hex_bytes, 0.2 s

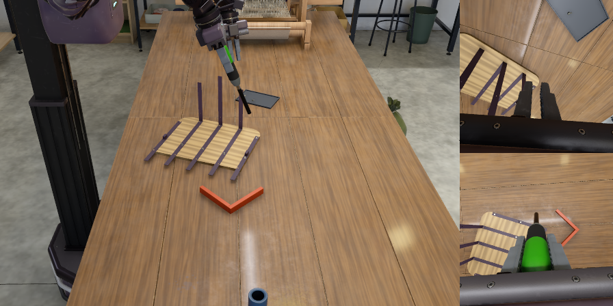R -3 529 1177, 37 93 1, 3 -1 -100, 30. L 20 678 1568, 16 95 -28, 96 -8 27, 11. Base. Camera 1655, 0 57 82, 100 0 0

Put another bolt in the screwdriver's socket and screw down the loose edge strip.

87B85A7D37FF843824FFF8D999F7E17F58C1488E66800800800
